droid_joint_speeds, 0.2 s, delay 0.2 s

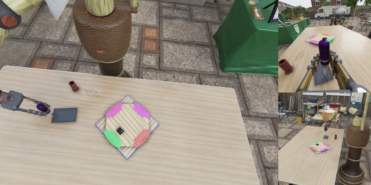R joints 42 82 14 43 48 93 33, 617 -247 154, 9 91 -39, 99 -11 -1, 34. Torso joints 412. Base. Camera 858 240 959, -45 4 -89, -7 99 8

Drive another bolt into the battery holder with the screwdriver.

[-0.27, -0.20, 0.02, 0.11, -0.45, -0.25, 0.18, 0.84, 0.000, 0.000, 0.000, 0.00]
